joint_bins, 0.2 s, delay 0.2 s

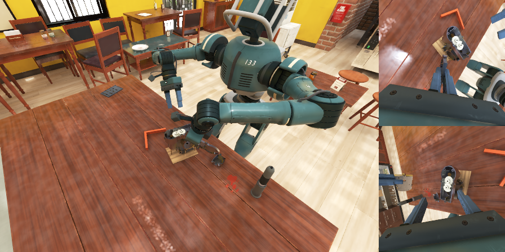R joints 74 50 -60 121 -92 75 67, 431 -92 285, 24 52 -82, 8 -85 -52, 74. L joints 109 35 -107 83 -52 75 -24, 500 108 279, -13 -40 -91, -90 -35 28, 7. Torso joints 387. Base. Camera 802 423 766, -48 -53 -70, -75 67 1

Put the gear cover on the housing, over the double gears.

129 127 128 127 128 128 129 171 122 127 126 146 138 79 174 0 128 128 128 128
